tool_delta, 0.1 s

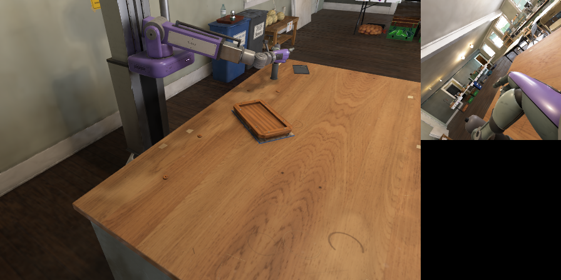R 407 494 1598, 25 3 97, 97 0 -25, 63, tips 15 -9 122, 16 103 119, 7 36 87, -9 32 79, -18 32 71. Base. Camera 698, -1 58 82, 100 2 0

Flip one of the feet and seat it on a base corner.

R504488488501498508487t500511500i500491502m500500500r500500499l500500500 B500500500
